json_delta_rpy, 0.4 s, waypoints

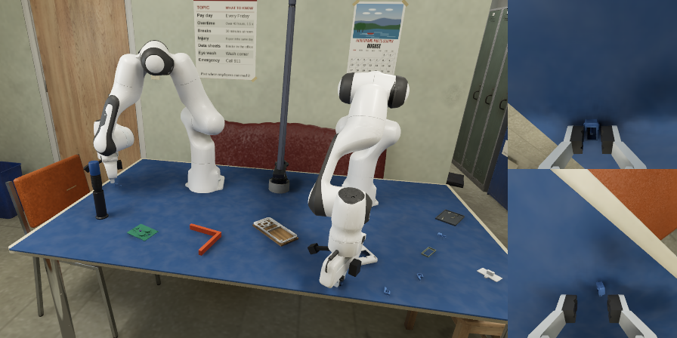R 169 -776 51, 0 0 -100, -79 -61 0, 30. L 638 249 16, 0 0 -100, -87 48 0, 17. Camera 1489 128 681, -92 -16 -36, -18 98 2

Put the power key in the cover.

{"right": {"position": {"x": 0.1, "y": 0.0, "z": 0.1}}, "left": {"position": {"x": 0.0, "y": 0.0, "z": 0.6}, "grip": 0.14}}
